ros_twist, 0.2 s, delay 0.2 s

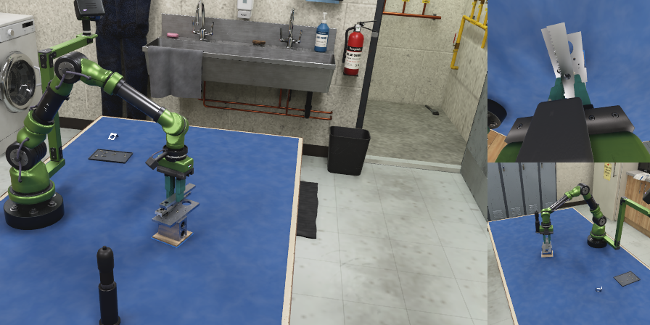R 444 6 130, 0 0 -100, 94 -34 0, 23. Camera 770 -1210 832, -10 90 -42, 99 14 6

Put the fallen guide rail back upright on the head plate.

twist: {linear: {x: 0.002, y: 0.001, z: -0.001}, angular: {x: 0.00, y: 0.00, z: 0.00}}
gripper: {position: 0.000}
